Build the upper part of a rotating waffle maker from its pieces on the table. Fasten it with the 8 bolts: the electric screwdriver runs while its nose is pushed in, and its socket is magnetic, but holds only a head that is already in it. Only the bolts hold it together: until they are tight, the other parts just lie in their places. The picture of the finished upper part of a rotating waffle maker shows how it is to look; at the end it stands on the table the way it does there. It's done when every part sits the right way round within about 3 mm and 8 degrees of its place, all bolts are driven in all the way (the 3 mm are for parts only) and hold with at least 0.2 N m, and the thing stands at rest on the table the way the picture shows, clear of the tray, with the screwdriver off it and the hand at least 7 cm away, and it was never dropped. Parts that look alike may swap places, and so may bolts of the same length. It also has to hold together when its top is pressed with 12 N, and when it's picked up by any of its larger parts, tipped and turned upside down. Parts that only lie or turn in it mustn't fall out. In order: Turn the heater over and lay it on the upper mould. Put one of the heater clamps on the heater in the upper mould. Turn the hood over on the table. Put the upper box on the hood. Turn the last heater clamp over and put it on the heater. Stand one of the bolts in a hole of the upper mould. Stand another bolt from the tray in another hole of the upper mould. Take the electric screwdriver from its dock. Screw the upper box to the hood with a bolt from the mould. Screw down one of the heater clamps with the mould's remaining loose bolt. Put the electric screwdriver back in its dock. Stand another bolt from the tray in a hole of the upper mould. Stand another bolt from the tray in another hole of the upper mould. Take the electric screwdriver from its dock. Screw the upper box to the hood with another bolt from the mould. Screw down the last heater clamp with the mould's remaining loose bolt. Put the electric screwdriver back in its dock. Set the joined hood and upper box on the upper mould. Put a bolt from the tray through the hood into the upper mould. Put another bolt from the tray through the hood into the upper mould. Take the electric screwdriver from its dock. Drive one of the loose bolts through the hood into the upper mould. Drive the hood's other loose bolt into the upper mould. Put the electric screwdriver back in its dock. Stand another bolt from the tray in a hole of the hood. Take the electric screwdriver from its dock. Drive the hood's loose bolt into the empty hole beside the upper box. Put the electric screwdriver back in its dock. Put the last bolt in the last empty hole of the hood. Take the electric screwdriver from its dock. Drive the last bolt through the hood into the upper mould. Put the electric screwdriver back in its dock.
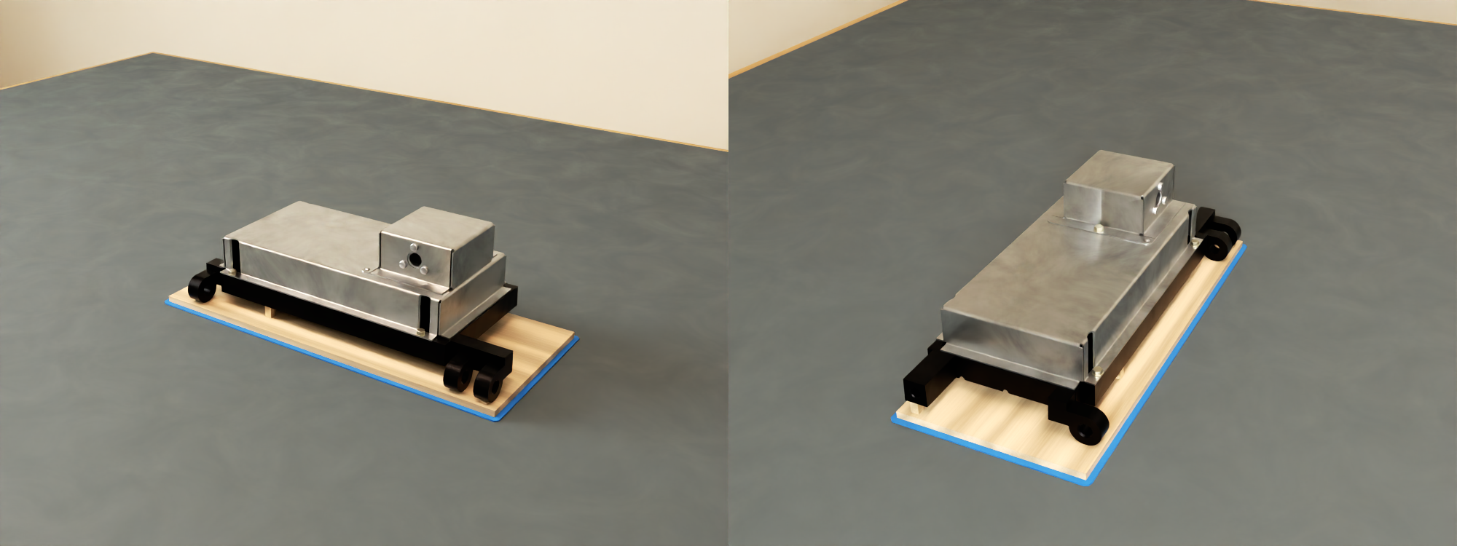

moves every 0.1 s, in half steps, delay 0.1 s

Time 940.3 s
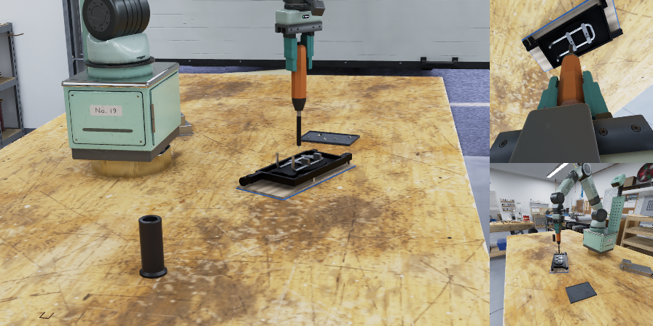C518 R530584674500600500583500556032e467474674

hold
hold
hold
hold
hold
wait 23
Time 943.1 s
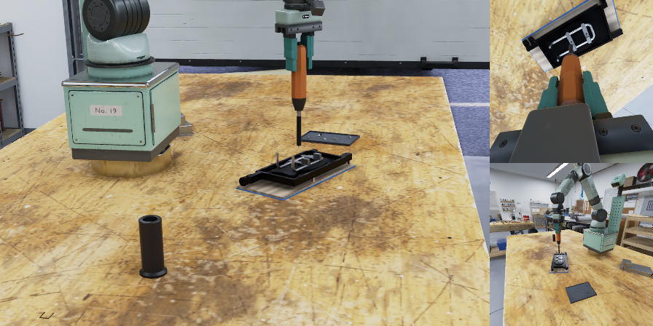C518 R530584674500600500583500556032e467474674

hold
hold
hold
hold
hold
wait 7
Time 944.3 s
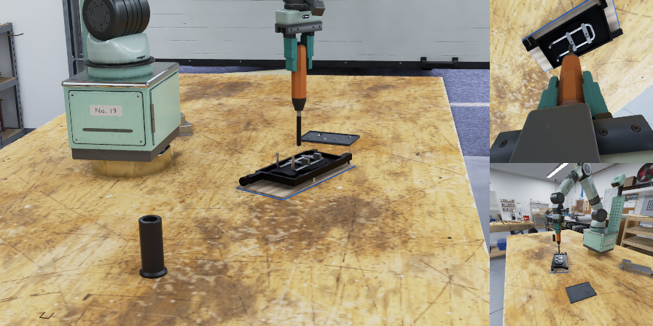C518 R530584674500600500583500556032e467474674

hold
hold
hold
hold
hold
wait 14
